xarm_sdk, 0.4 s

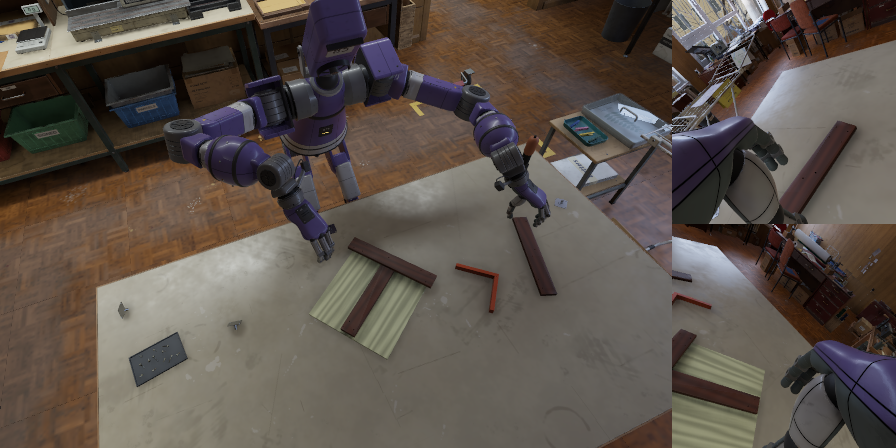R 556 -212 292, 0 -1 -100, 94 34 0, 68, tips 15 5 124, 21 88 126, 4 88 125, -13 89 122. L 624 426 146, 5 -3 -100, -72 -69 -1, 60, tips 15 -11 124, 21 -86 126, 4 -87 125, -12 -87 122. Base. Camera 1127 -340 1119, -58 19 -79, 37 93 -5
right.set_servo_cartesian([556.3, -211.9, 292.1, -179.7, 0.2, 110.0])
right.set_gripper_position(606)
right.move_thumb(14.7, 5.1, 124.1)
right.move_index(20.5, 88.4, 125.7)
right.move_middle(4.0, 88.5, 125.1)
right.move_ring(-12.6, 89.1, 121.7)
left.set_servo_cartesian([624.0, 425.6, 146.3, -179.4, -3.1, -46.0])
left.set_gripper_position(534)
left.move_thumb(15.3, -11.1, 124.5)
left.move_index(20.7, -85.8, 125.8)
left.move_middle(4.2, -86.9, 125.1)
left.move_ring(-12.3, -87.4, 121.5)
base.move(0.0, 0.0, 0.0)

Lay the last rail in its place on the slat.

right.set_servo_cartesian([556.3, -211.9, 292.0, -179.7, 0.2, 110.0])
right.set_gripper_position(603)
right.move_thumb(14.8, 4.7, 124.0)
right.move_index(20.5, 88.3, 125.7)
right.move_middle(4.0, 88.8, 125.1)
right.move_ring(-12.6, 89.0, 121.7)
left.set_servo_cartesian([640.8, 477.8, 111.1, -179.4, -3.9, -29.8])
left.set_gripper_position(655)
left.move_thumb(15.1, -1.7, 124.6)
left.move_index(20.7, -91.6, 125.8)
left.move_middle(4.1, -91.5, 125.6)
left.move_ring(-12.3, -92.2, 121.6)
base.move(0.0, -0.1, 0.0)
